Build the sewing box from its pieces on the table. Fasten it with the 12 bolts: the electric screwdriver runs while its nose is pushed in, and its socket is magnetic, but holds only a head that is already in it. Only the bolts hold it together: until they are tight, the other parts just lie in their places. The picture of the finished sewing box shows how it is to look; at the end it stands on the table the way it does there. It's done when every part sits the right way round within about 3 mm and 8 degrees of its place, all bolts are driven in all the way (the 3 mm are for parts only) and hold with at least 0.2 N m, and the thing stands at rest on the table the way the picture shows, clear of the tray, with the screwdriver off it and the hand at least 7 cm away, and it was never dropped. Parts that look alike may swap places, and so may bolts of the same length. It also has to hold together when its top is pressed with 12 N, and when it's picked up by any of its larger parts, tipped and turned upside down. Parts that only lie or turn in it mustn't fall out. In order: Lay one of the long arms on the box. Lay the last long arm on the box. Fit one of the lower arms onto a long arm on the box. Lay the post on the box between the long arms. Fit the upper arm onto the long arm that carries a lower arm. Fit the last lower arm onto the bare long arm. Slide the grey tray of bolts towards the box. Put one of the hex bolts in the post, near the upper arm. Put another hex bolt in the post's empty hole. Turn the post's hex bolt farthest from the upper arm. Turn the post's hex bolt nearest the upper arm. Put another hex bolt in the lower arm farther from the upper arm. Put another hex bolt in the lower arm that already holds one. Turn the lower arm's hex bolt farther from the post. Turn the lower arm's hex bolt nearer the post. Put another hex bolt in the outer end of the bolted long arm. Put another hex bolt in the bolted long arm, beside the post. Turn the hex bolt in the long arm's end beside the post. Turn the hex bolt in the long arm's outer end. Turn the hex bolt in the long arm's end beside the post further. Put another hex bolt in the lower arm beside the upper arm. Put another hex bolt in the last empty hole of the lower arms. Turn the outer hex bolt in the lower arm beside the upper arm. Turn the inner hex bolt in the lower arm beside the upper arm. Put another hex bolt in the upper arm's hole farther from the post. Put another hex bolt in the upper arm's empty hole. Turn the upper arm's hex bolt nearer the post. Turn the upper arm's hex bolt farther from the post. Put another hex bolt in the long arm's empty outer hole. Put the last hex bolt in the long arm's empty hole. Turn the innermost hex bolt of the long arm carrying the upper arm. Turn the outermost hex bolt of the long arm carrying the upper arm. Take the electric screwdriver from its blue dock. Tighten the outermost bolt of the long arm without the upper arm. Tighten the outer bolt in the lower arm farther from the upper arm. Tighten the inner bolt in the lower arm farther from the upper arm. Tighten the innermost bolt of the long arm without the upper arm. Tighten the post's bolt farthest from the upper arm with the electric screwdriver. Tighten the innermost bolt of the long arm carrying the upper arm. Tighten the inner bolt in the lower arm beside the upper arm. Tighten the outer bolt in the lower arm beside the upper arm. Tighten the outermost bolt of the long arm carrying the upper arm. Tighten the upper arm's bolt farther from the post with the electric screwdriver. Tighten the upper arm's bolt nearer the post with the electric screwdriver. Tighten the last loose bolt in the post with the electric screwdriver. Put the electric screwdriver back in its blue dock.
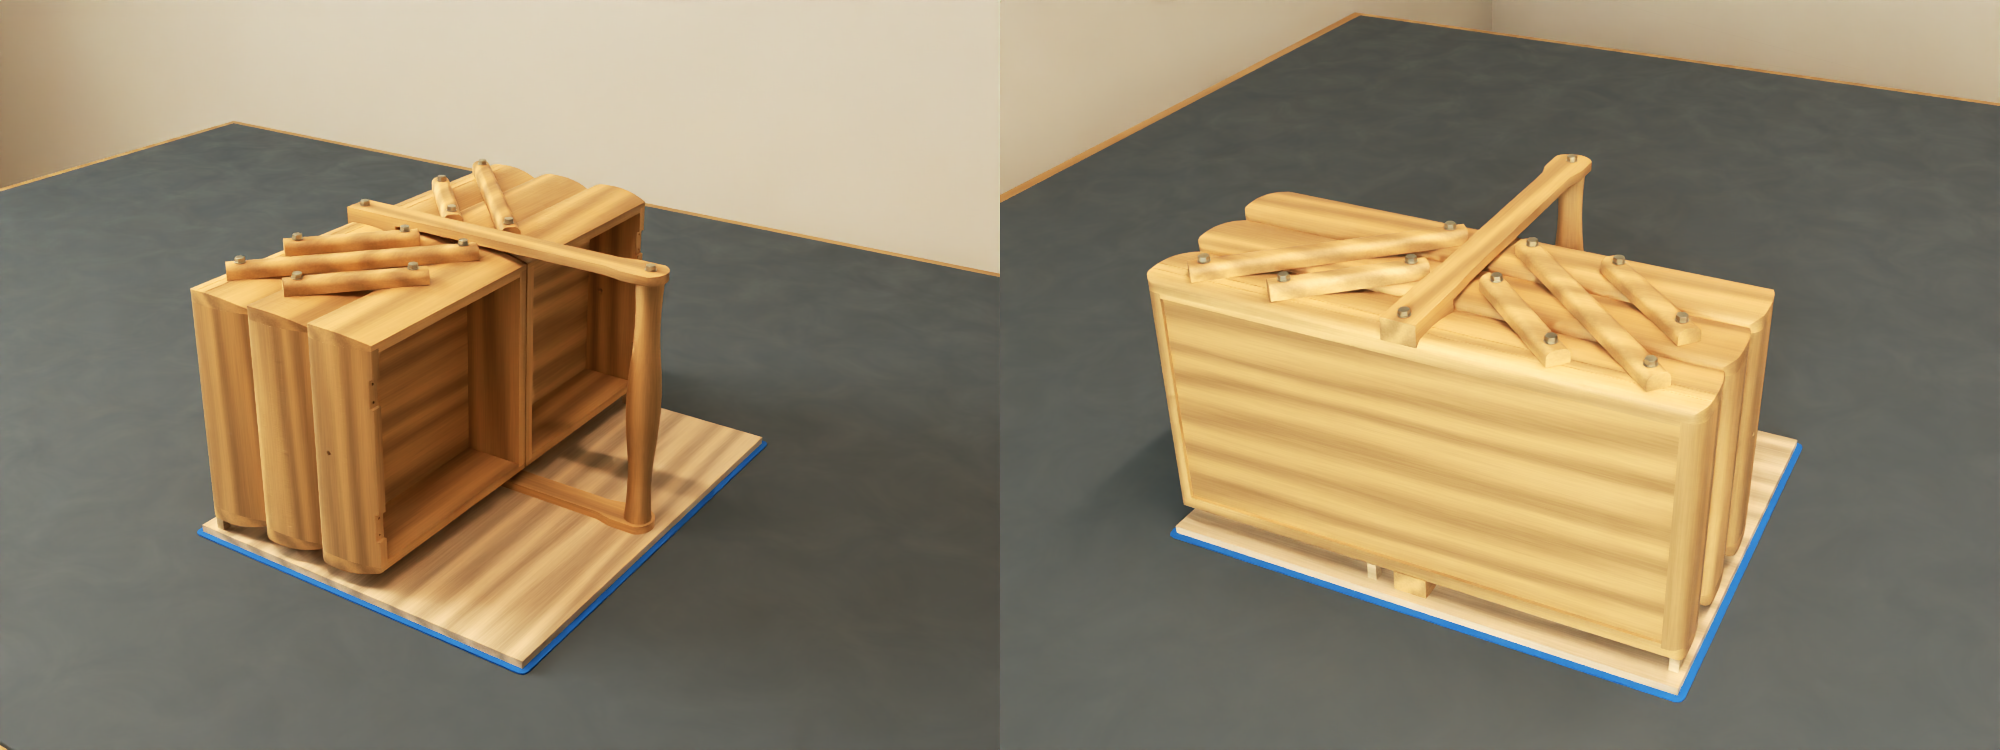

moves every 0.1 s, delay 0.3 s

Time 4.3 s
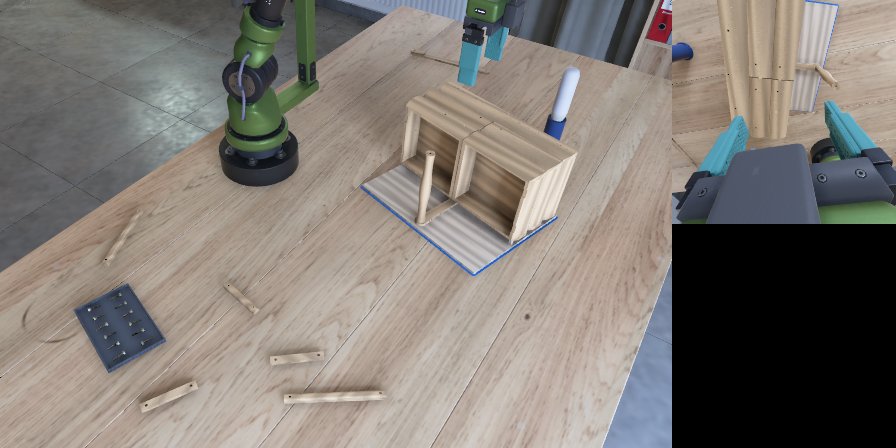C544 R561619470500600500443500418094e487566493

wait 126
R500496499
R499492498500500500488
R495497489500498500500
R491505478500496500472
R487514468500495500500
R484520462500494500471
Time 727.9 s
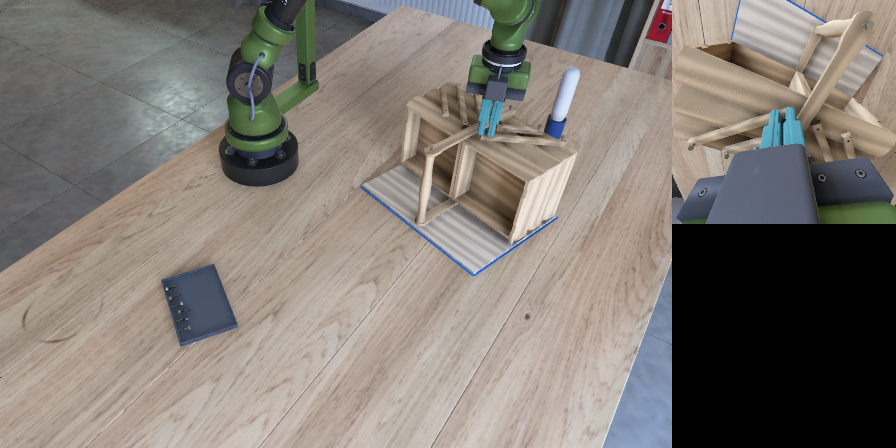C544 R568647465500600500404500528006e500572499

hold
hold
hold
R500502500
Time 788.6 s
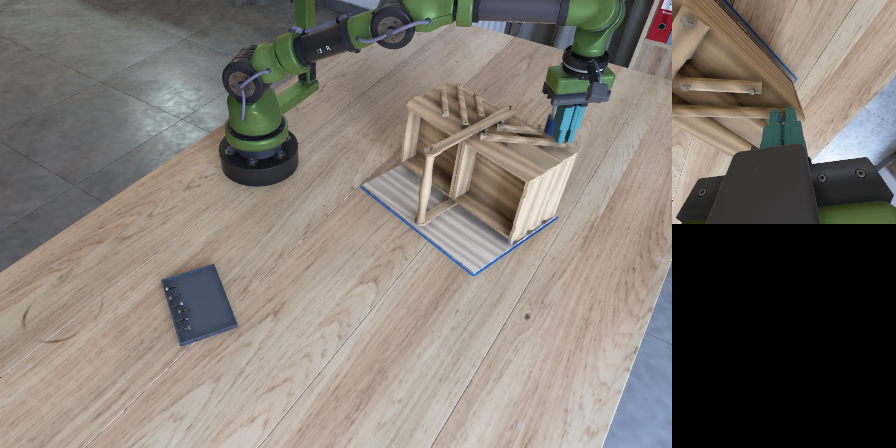C544 R601647460504600499600496503006e525603481

R500502500502553500500
R500502500502553500500
R499502500502553500500
R499501500502553500500
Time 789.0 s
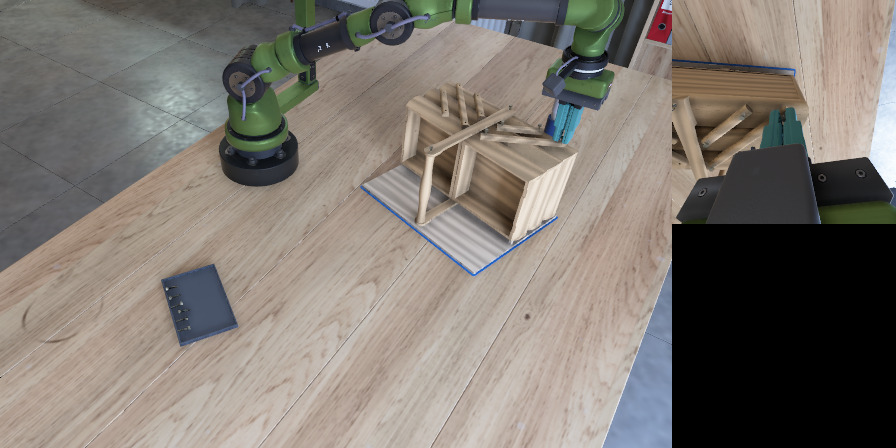C544 R601647460504600499575496434006e525602482

R499501500502553500500
R500501500502553500500
R500501500502553499500
R499501500502553499500
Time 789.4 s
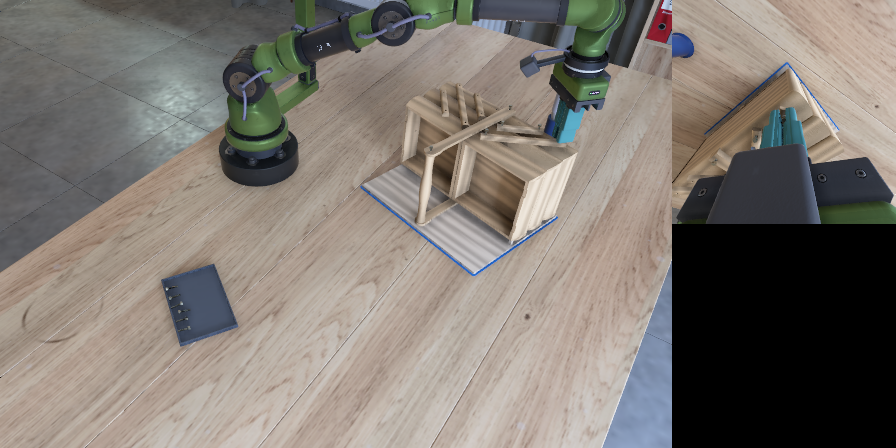C544 R601647460503600499507499400006e526603483

R499502500502553499500
R499502500502553500500
R499502499502553500500
R499502499502553500500
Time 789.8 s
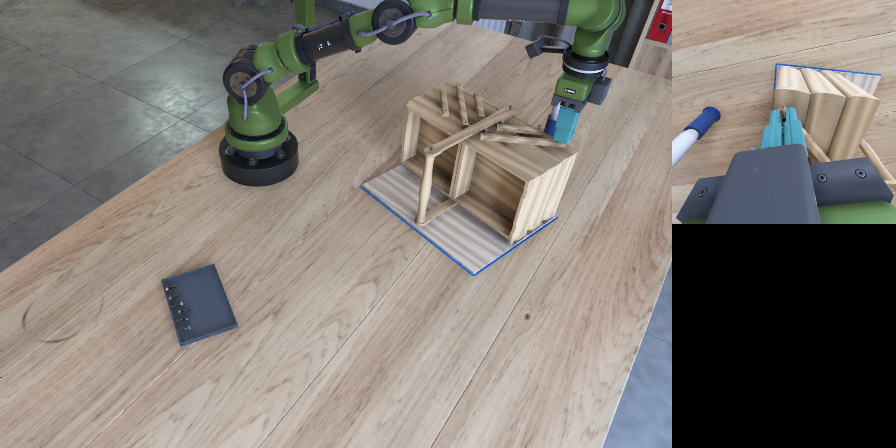C544 R601647460504600499435502424006e526603484

R499501500502553500500
R499501500502553500500
R499501500502553500500
R499501500502553500500
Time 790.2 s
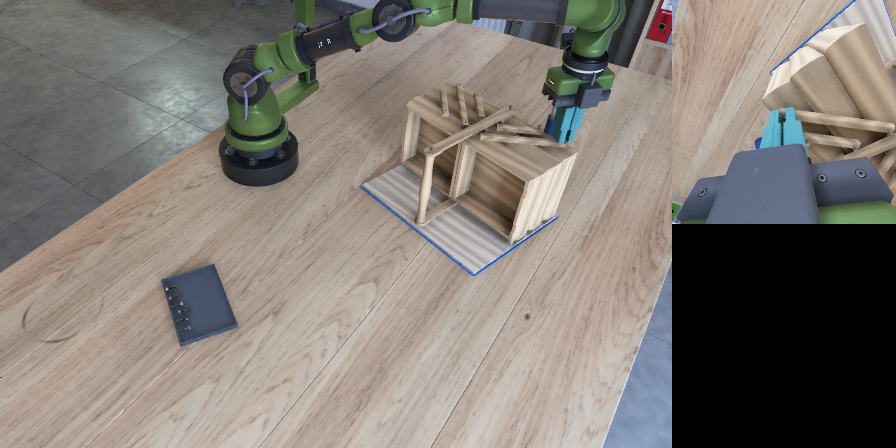C544 R601647460504600499400504492006e526603485

R499502500502553500500
R499501500502553500500
R499501500502553500500
R499501500502553499500
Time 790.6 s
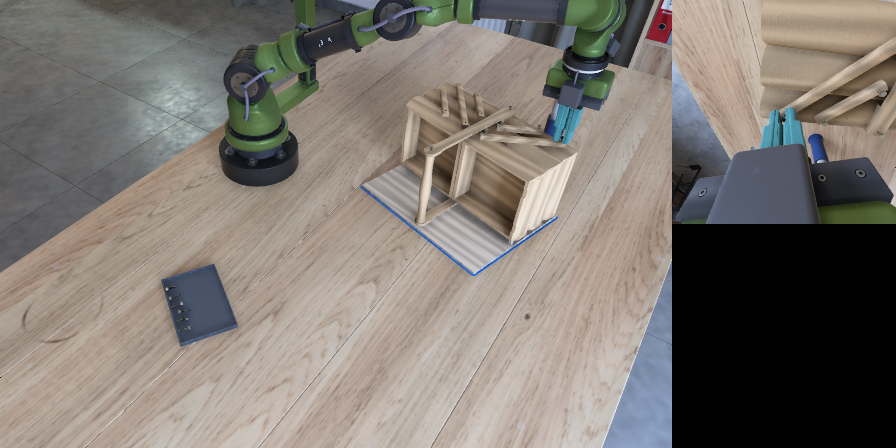C544 R601647460504600499423503564006e527603486

R499501500502553499500
R500501500502552500500
R500501500502549500514
R500501500501531499500
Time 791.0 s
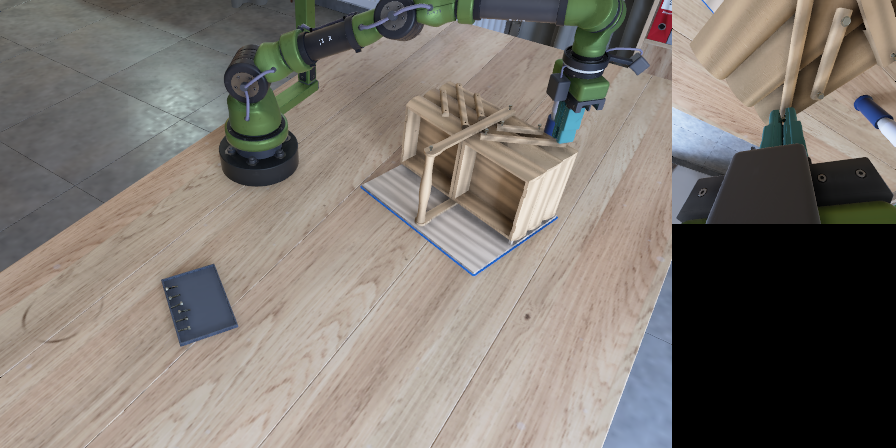C544 R601647460504600499491501600006e527604488

R500501500501512500500
R500500500500502500500
R500500500500496500500
R500499500499478500500
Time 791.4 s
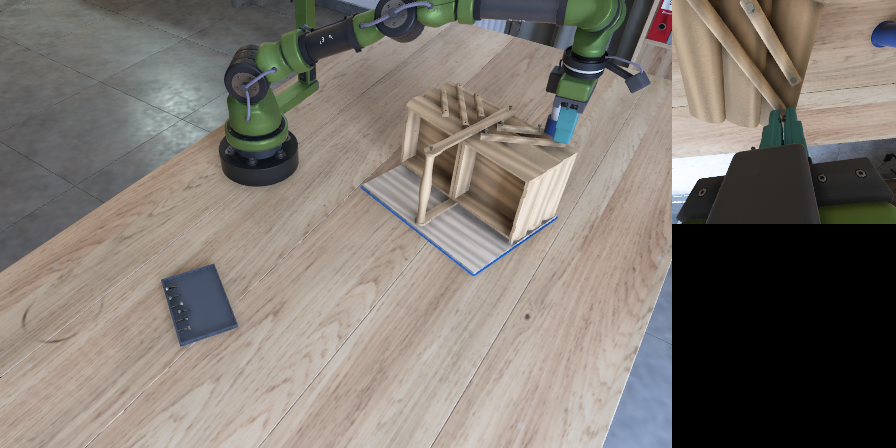C544 R601647460504600499552499585014e528604489

R500499500498459501500
R500499500498449501500
R500500500498447501500
R500500499498447500500
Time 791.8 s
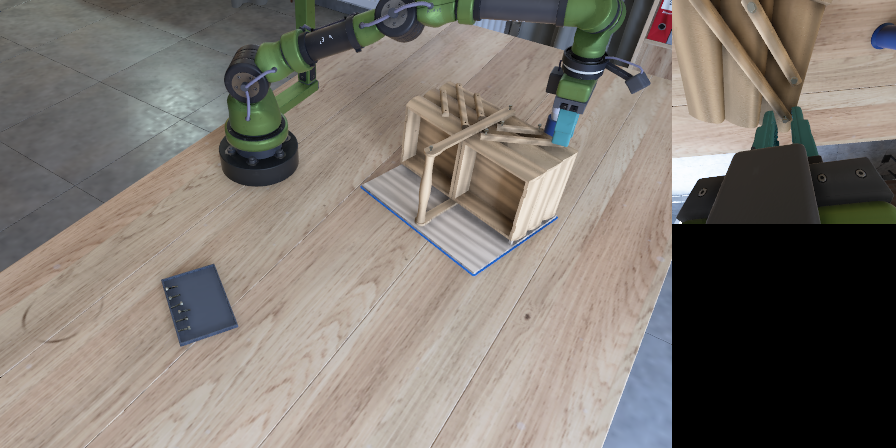C544 R601647460504600499543499590020e528604488

R500500500499448501500
R500500500499448501500
R500501500498447501500
R499499500498447500500
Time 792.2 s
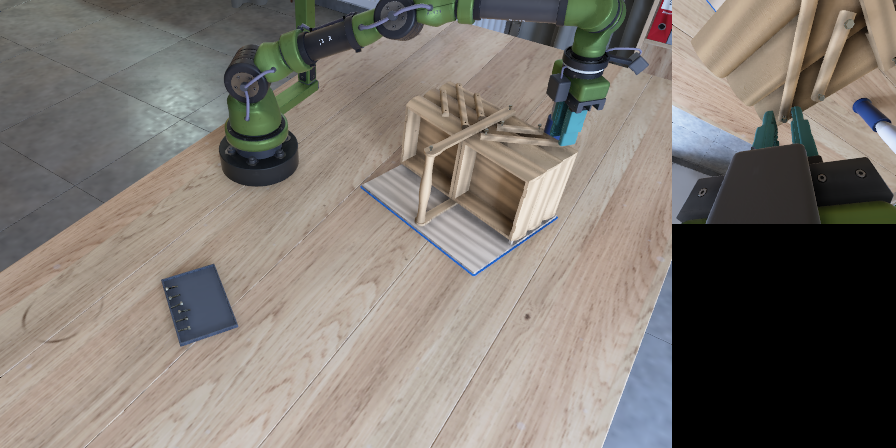C544 R601647460504600499468502595020e527603487

R499499500498448501500
R500500500498448501500
R500501500498447501500
R500500499498447501500
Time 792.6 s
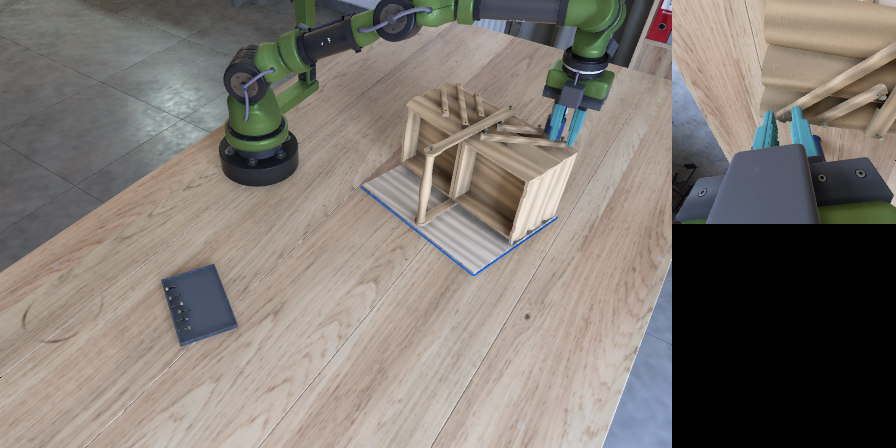C544 R601647460504600499411503546020e527603486

R500499500499447501500
R500500501499447501500
R500501501498448501500
R500501500498448501500
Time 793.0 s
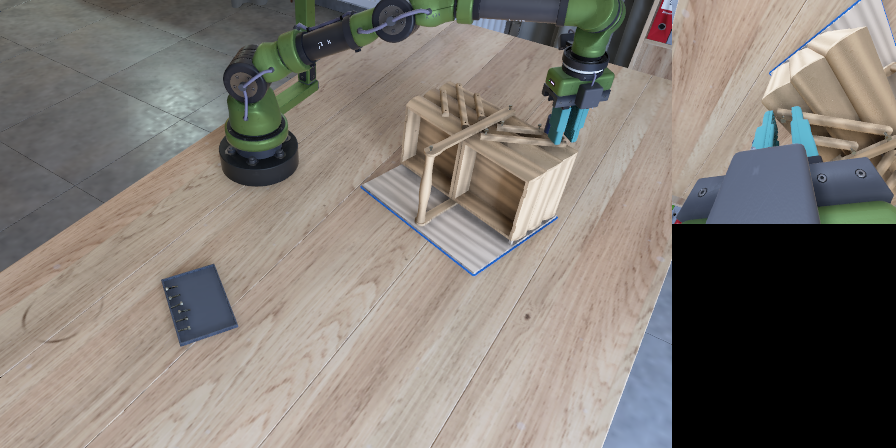C544 R601647460503600499405503470020e526603485

R500500500498447501500
R500500500498447501500
R500500500498447500500
R499500500498448500500
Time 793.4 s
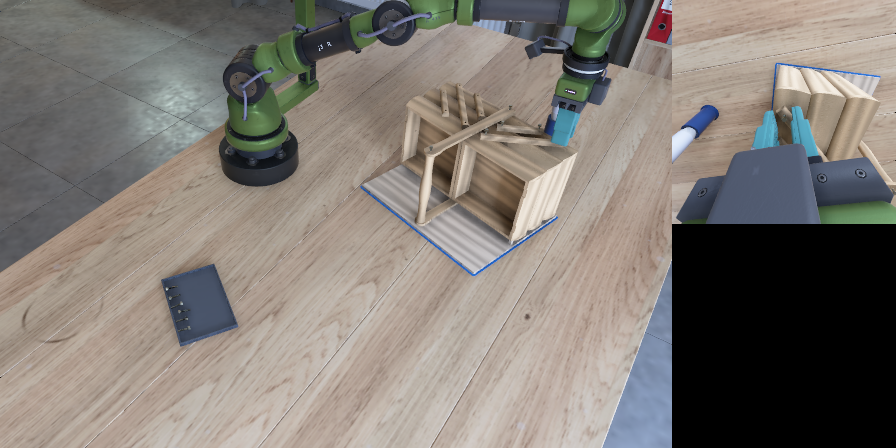C544 R601647460503600499453501412020e526603484

R499500500498448501500
R500500500498447501500
R500500500498447501500
R500500500498448501500
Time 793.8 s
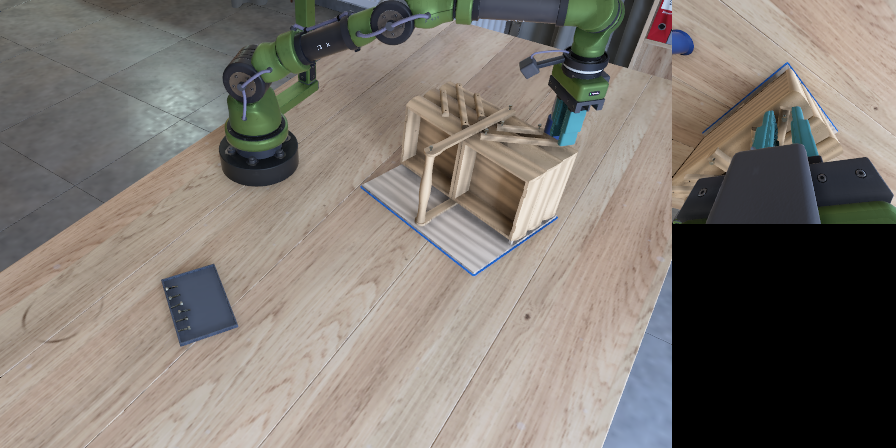C544 R601647460504600499528498404020e525601483

R501500500498448501500
R501500500498447501500
R500500500498451501500
R500500500499469501500
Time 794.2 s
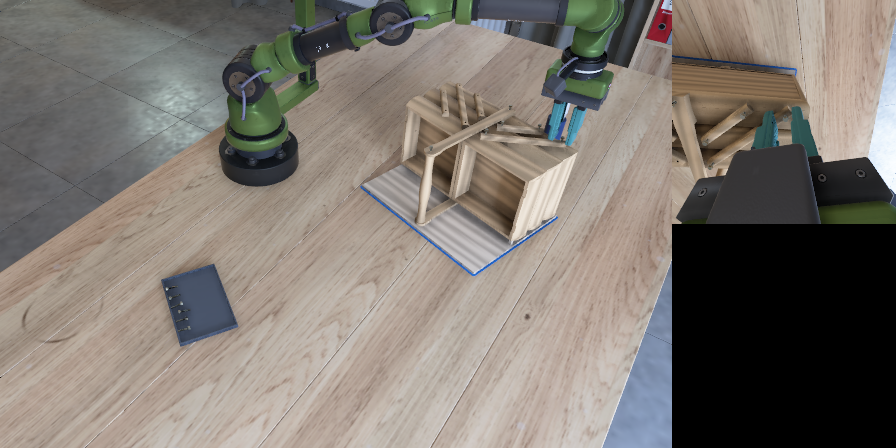C544 R601647460503600499587496452020e525601482

R500500500500488500500
hold
hold
hold
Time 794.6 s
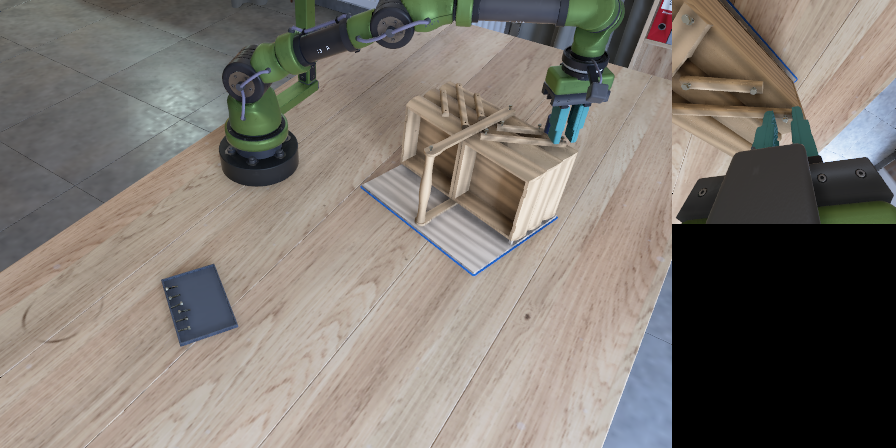C544 R601647460503600499599497514020e525602481

hold
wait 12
R501500500
R501500500500500500480
hold
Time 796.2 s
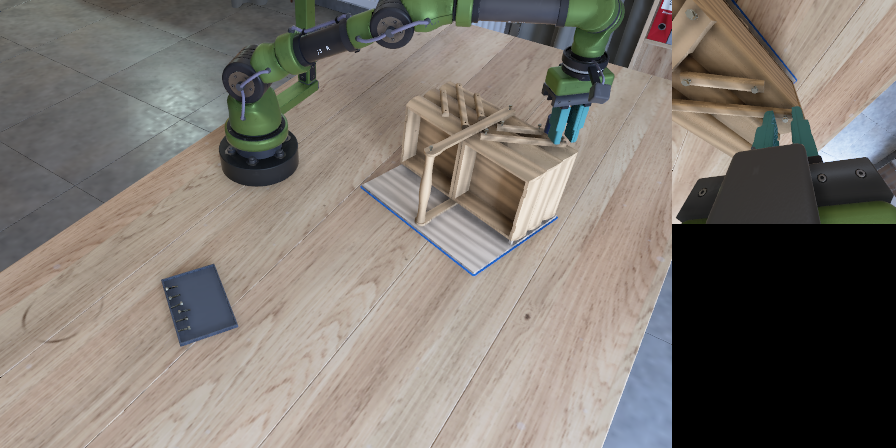C544 R601647460504600499599497516020e525602481

R500499499
hold
hold
R500500500
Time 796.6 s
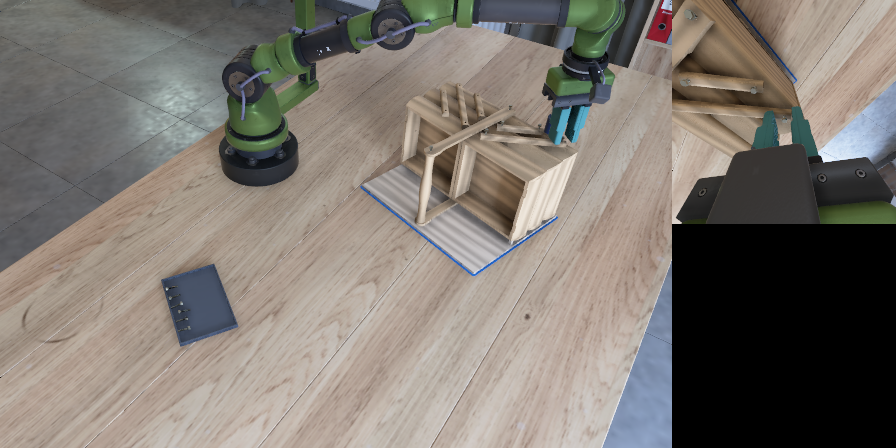C544 R601647460504600499599497516016e525603481

R500500500500502500500
R500500500500518500500
R500501500501540500500
R500501500502552499500
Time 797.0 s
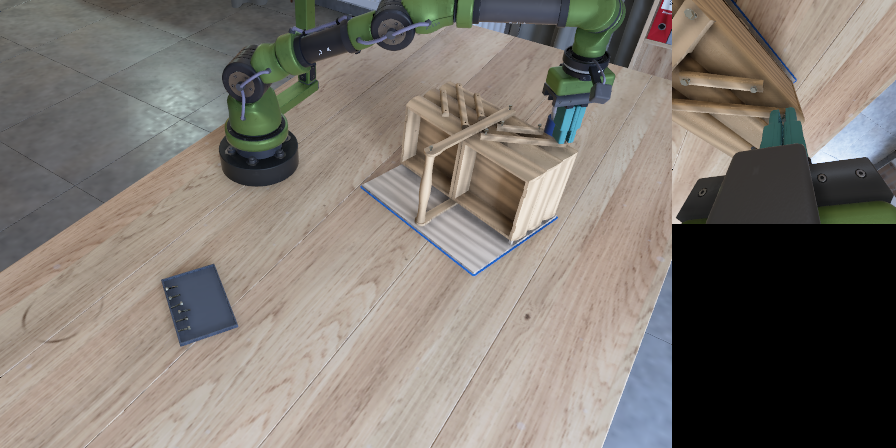C544 R601647460504600499599497516006e525603481

R500501500502554499500
R500501500502555499500
R500501500502555499500
R500500500502555499500
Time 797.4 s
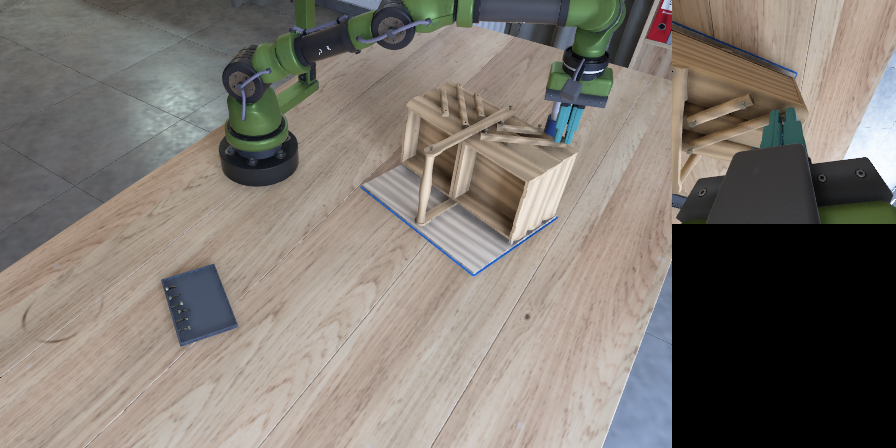C544 R601647460504600499591496459006e525603482

R500500500502555499500
R500500500502556499500
R500500500502556499500
R501499500502555499500
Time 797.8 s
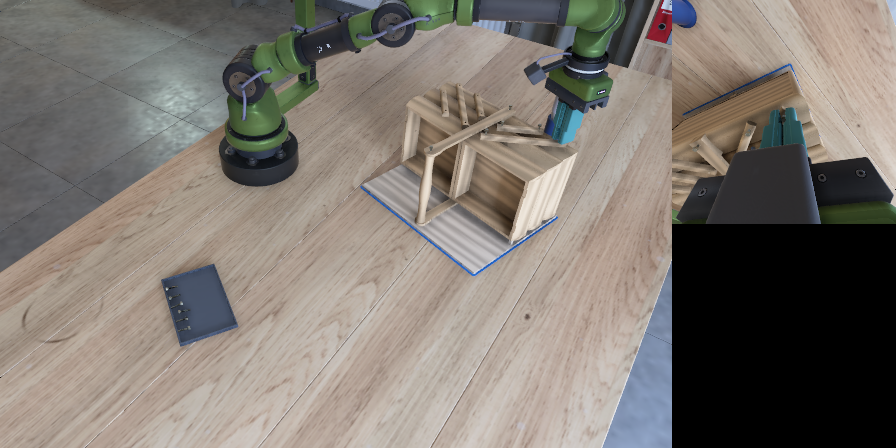C544 R601647460503600499533498406006e526603483

R501499500502555499500
R501498500502555499500
R501498500502555498500
R501498500502555498500
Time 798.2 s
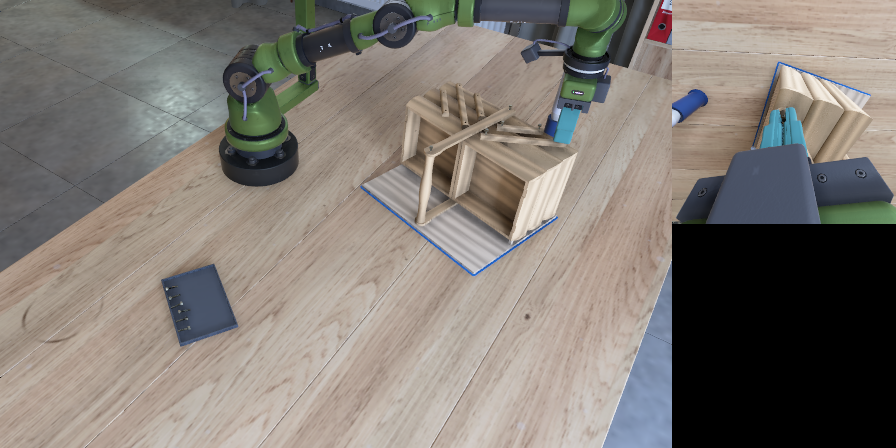C544 R601647460502600499454500411006e526604484

R500498500502555499500
R500498500501555499500
R500498500501554499500
R500498500501537499500
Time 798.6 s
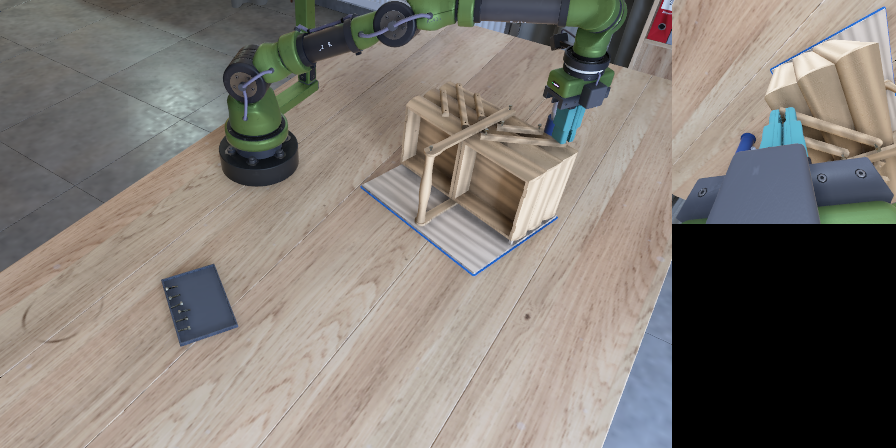C544 R601647461503600500404503473006e527604484

R500498500501516500500
R500498500500503500500
hold
hold
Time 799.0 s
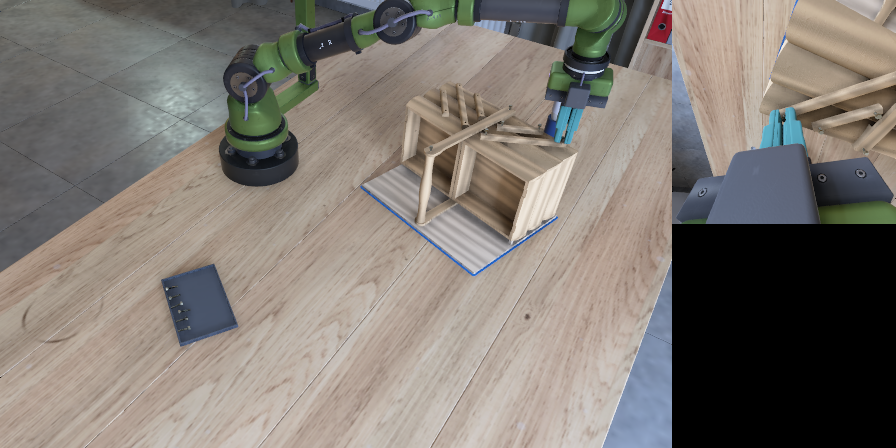C544 R601647461503600499406503535006e527604485

hold
hold
hold
hold
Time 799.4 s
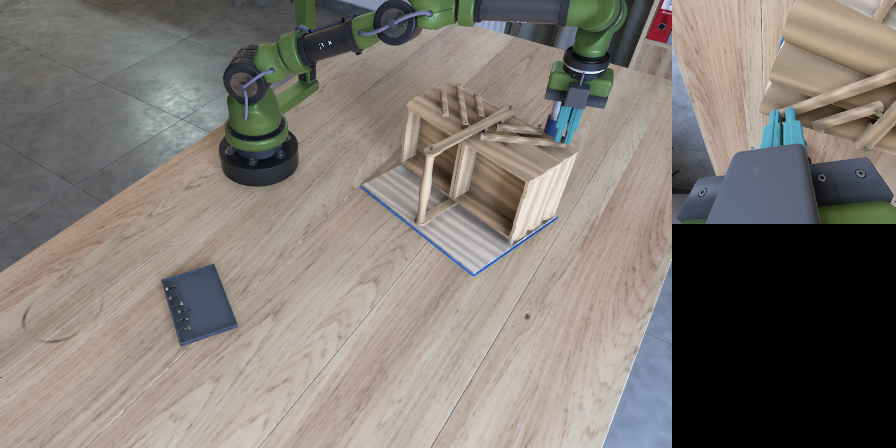C544 R601647461503600499407503535006e527604485

R500498500500500500514
hold
hold
hold
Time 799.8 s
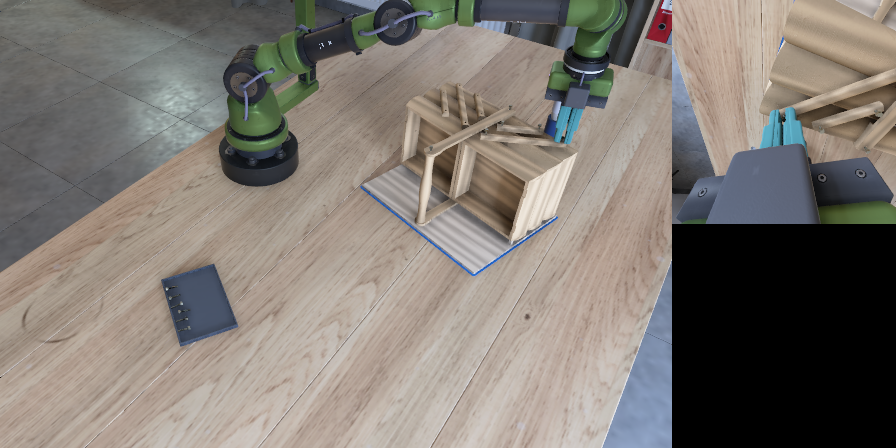C544 R601647461503600499406503535006e527604485

hold
hold
hold
hold
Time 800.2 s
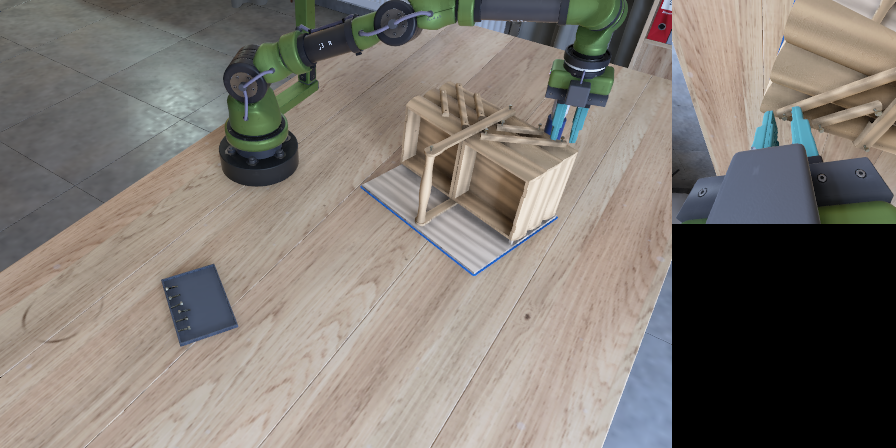C544 R601646461503600499406503535020e527605485

hold
hold
hold
hold
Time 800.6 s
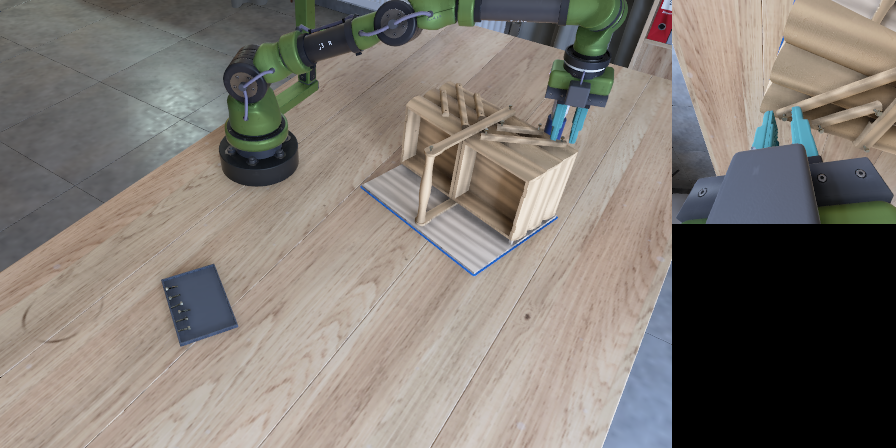C544 R601647461503600499406503535020e527605485

hold
hold
hold
hold
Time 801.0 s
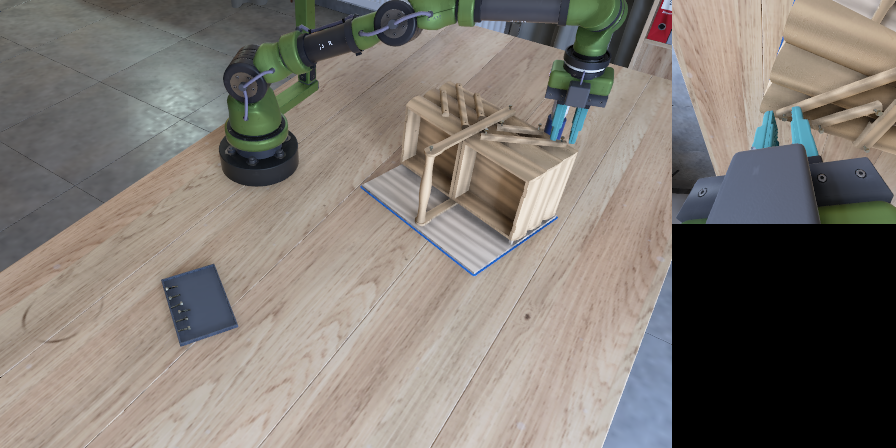C544 R601647461503600499406503535020e527605485

hold
hold
hold
hold
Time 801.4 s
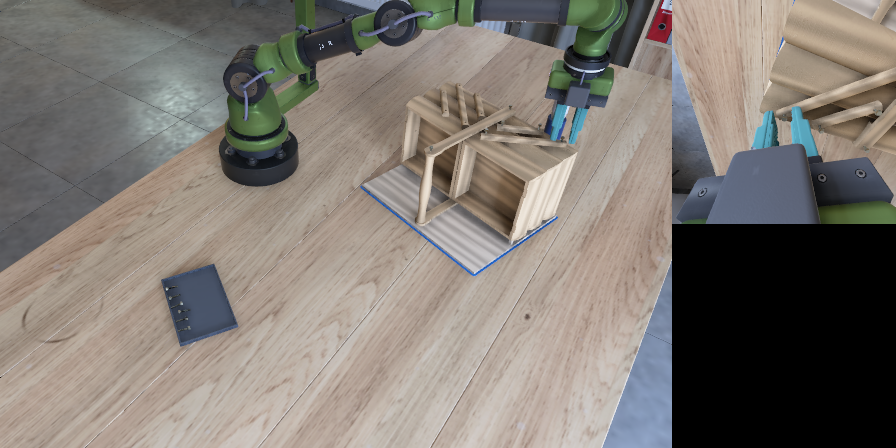C544 R601647461503600499406503535020e527605485

hold
hold
hold
hold
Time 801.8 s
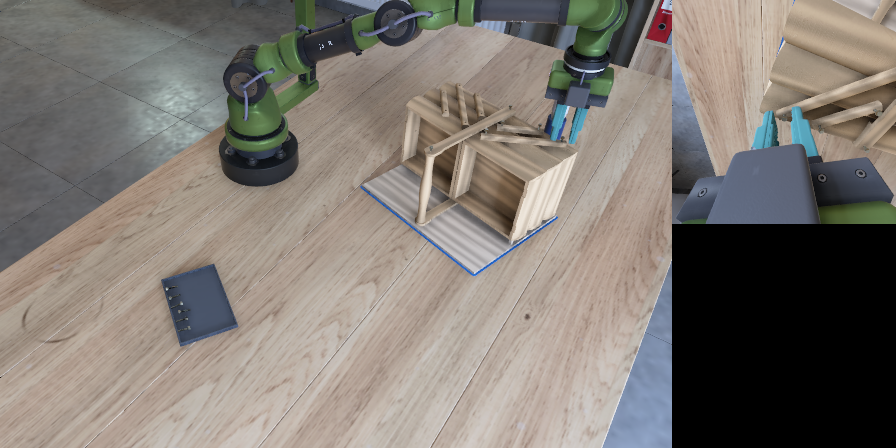C544 R601647461503600499406503535020e527605485

hold
hold
hold
hold
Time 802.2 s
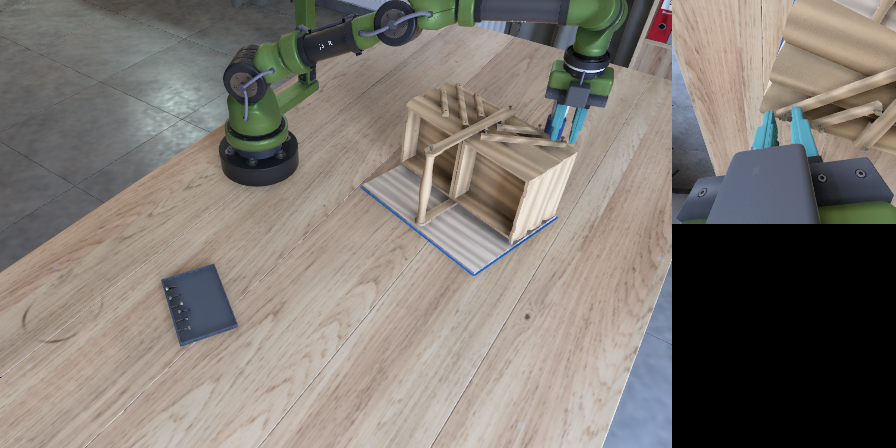C544 R601647461503600499406503535020e527605485

hold
hold
hold
hold
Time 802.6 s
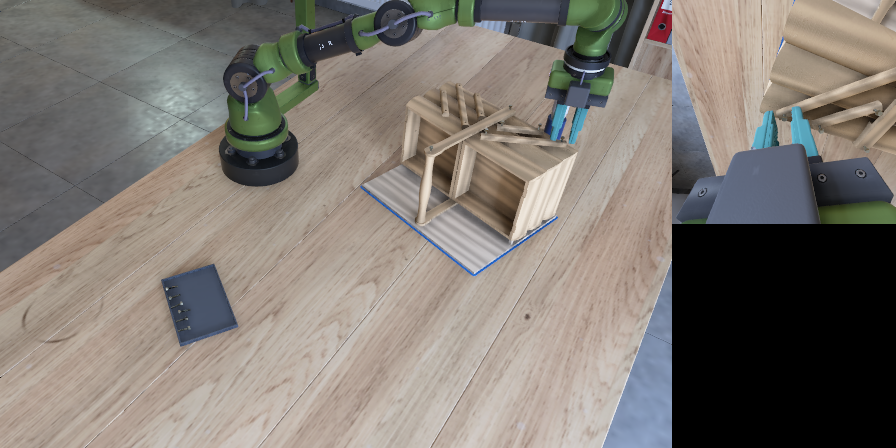C544 R601647461503600499406503535020e527605485

hold
hold
hold
hold
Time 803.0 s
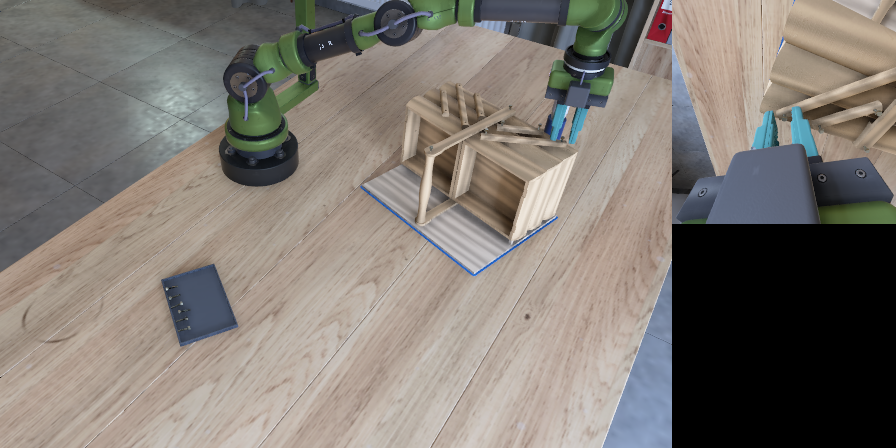C544 R601647461503600499406503535020e527605485

hold
hold
hold
hold
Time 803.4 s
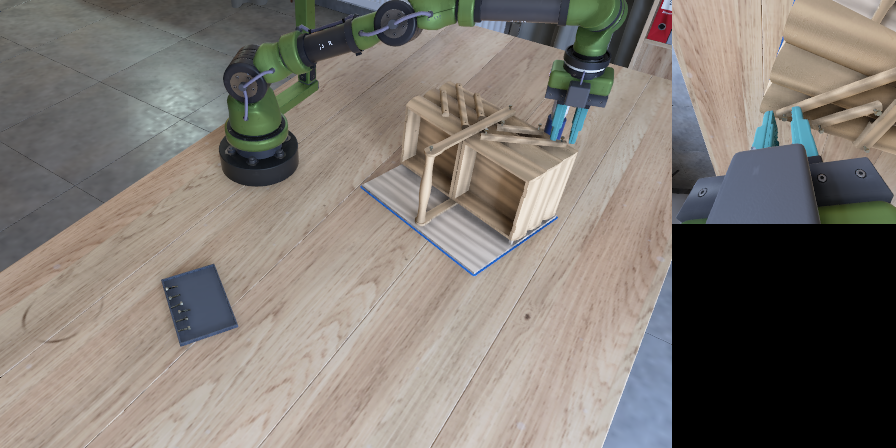C544 R601647461503600499406503535020e527605485

hold
hold
hold
hold
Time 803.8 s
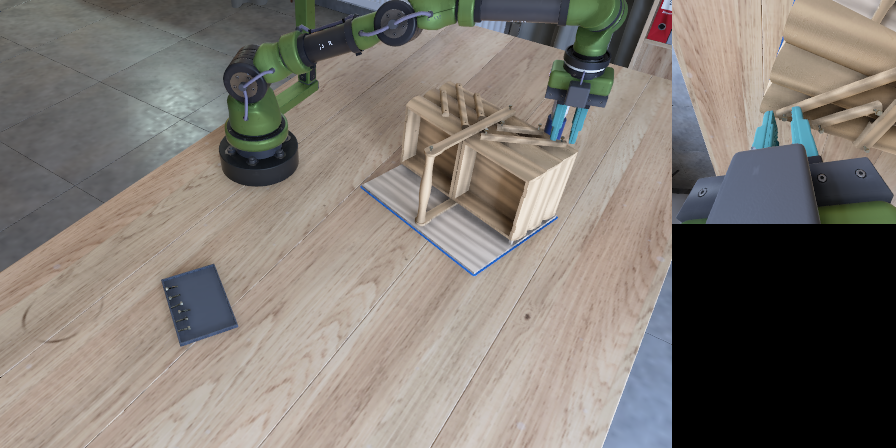C544 R601647461503600499406503535020e527605485

hold
hold
hold
hold
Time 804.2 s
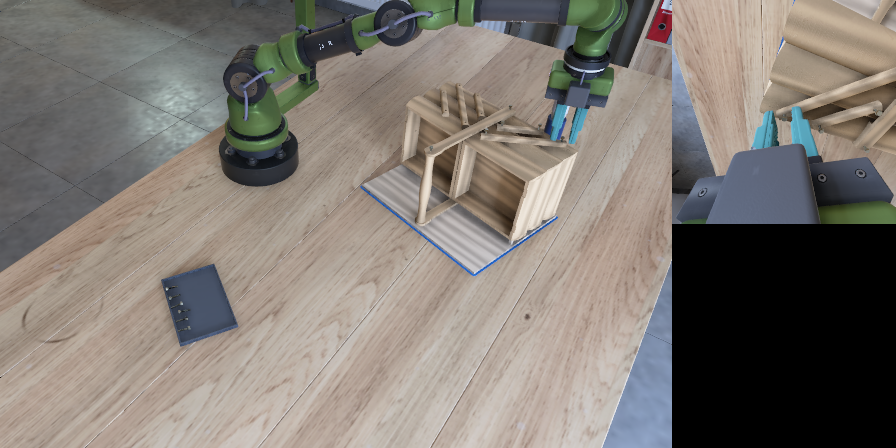C544 R601647461503600499406503535020e527605485

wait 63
R500498500500500499500
R500494500500500498500
R498491500499497498500
R493493501499491498500
R489495502499485499500
R488497502499482500500
R489499502500481501500
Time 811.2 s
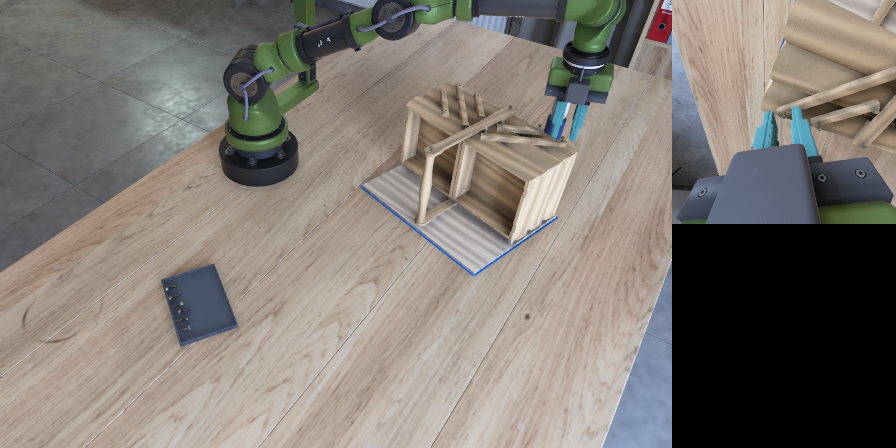C544 R601645460505600499406505534020e526601486

R488500502500481501500
R488500502499481501500
R488500502499481501500
R488500502500482501500
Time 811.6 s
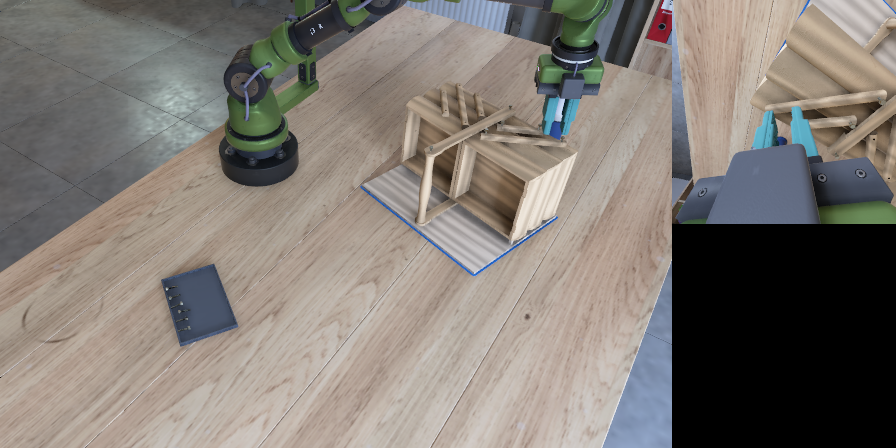C544 R596643461506600500401506510020e520592489

R488500502500482501500
R488500502500482501500
R488500502500481501500
R488500502499481501500
